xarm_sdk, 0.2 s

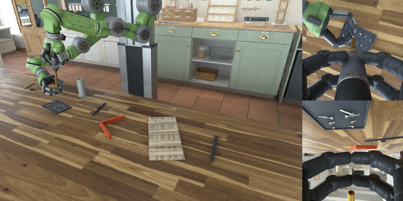R 517 -168 87, 23 85 -48, -97 26 0, 0, tips 18 -7 129, 18 6 128, -18 7 129, -18 -7 129. L 536 -117 256, -8 -30 -95, -20 94 -29, 12, tips 18 15 129, 18 -13 129, -18 -12 130, -18 13 130. Base. Camera 1277 779 589, -80 -39 -46, -43 90 -1
right.set_servo_cartesian([516.7, -167.6, 87.3, -179.8, 61.6, -104.8])
right.set_gripper_position(0)
right.move_thumb(18.4, -7.3, 129.0)
right.move_index(18.4, 5.6, 128.4)
right.move_middle(-18.4, 6.9, 129.2)
right.move_ring(-18.4, -7.2, 129.2)
left.set_servo_cartesian([536.1, -116.7, 255.9, -163.3, -7.5, -170.5])
left.set_gripper_position(83)
left.move_thumb(18.3, 15.1, 129.0)
left.move_index(18.4, -13.3, 129.4)
left.move_middle(-18.4, -12.3, 129.9)
left.move_ring(-18.4, 13.0, 129.7)
base.move(0.0, 0.0, 0.0)

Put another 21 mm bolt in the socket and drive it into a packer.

right.set_servo_cartesian([518.6, -166.7, 90.4, -179.9, 61.6, -104.8])
right.move_thumb(18.4, -5.7, 127.8)
right.move_index(18.4, 3.8, 127.9)
right.move_middle(-18.4, 3.1, 127.2)
right.move_ring(-18.4, -3.7, 127.6)
left.set_servo_cartesian([536.0, -116.5, 256.9, -163.3, -7.5, -170.5])
left.set_gripper_position(0)
left.move_thumb(18.3, 11.3, 126.2)
left.move_index(20.4, -8.0, 126.5)
left.move_middle(-16.4, -7.2, 126.9)
left.move_ring(-16.4, 6.1, 125.8)
base.move(0.1, 0.0, 0.0)
